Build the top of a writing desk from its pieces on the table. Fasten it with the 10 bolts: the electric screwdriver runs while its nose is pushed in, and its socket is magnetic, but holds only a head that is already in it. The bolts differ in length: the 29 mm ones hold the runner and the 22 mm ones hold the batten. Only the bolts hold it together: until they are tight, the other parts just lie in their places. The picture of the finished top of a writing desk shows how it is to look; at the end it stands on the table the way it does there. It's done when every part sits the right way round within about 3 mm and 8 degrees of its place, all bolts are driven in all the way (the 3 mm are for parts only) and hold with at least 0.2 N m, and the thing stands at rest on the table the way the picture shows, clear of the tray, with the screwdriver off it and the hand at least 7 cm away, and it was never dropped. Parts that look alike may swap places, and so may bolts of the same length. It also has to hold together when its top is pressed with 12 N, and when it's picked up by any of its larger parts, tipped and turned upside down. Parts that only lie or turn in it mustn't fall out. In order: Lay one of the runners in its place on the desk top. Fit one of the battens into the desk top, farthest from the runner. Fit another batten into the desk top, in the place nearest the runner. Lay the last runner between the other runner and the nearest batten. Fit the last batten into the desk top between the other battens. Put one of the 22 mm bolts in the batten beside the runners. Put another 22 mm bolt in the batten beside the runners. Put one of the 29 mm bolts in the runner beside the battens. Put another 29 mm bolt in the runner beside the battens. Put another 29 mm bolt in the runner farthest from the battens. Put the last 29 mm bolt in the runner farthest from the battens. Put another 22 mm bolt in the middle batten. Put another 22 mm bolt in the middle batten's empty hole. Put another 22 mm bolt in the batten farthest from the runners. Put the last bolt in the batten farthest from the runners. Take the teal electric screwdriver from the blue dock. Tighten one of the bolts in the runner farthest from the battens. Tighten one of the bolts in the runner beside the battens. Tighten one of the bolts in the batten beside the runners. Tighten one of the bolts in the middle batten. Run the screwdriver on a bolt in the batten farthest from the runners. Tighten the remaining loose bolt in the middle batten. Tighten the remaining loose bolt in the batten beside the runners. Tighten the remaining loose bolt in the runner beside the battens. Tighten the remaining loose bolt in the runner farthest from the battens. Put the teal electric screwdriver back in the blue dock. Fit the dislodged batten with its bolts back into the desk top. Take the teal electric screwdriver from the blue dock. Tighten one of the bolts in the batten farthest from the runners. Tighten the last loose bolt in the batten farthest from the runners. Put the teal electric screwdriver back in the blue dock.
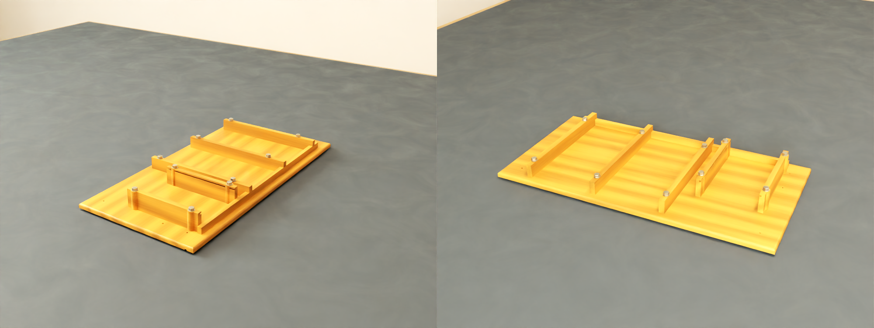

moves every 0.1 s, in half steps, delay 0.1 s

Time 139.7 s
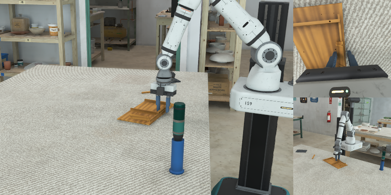C517 R517646653500600500591500459032e559502652

hold
hold
R500500500500500500492
hold
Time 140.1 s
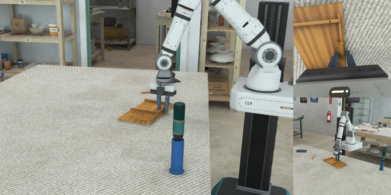C517 R517646653500600500591500459018e559502652

R500500500500500500492
hold
hold
hold
R504500500500500500508
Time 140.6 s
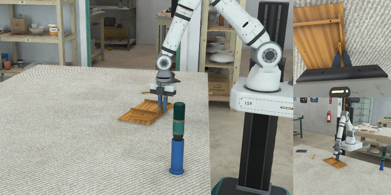C517 R516646654499600500591501459011e559502652

hold
hold
hold
hold
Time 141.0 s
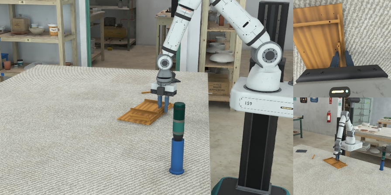C517 R517646654499600500591501459019e559502652

R499496498
R499490498
R498486501
R498486501
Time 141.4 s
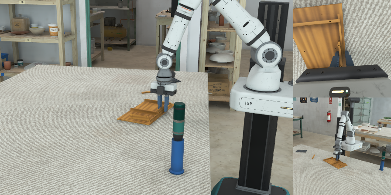C517 R517645653499600500591501459019e560501652

R497490502
R497494499
R498498501
hold
